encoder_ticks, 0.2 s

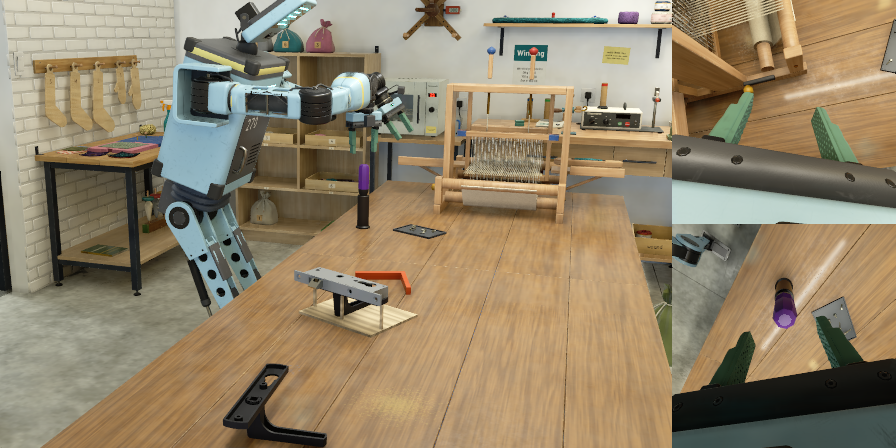R joints 104 6 -81 87 -95 99 -55, 457 35 264, 0 0 -100, 71 71 1, 70. L joints 67 60 -37 115 -126 85 10, 540 350 282, 57 0 -82, -41 -86 -29, 67. Torso joints 468. Base. Camera 966 -2407 637, -23 94 -24, 97 24 1
3233,2121,1131,3040,968,3169,1424,70,2812,2727,1624,3362,620,3018,2165,67,468,0,0,2048

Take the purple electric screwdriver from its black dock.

3225,2121,1125,3041,961,3162,1426,70,2811,2728,1624,3362,620,3018,2166,67,468,0,0,2048
